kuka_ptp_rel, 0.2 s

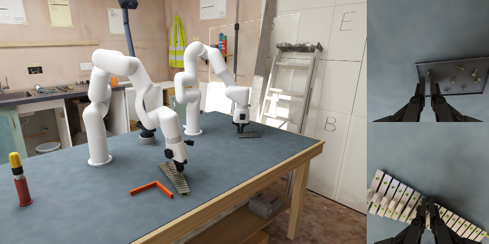R joints 53 17 -24 132 35 32 84, 456 -87 46, -3 21 -98, 99 11 0, 6. L joints 10 -8 -53 158 -13 29 106, 302 536 43, -2 -2 -100, 68 74 -3, 9. Camera 1304 -710 613, -75 58 -31, 61 79 -2

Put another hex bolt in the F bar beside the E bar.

R: PTP_REL {A1 -0.06, A2 0.21, A3 0.12, A4 -0.09, A5 0.19, A6 -0.09, A7 -0.12}
R: GRIP(0.0)
L: GRIP(9.7)
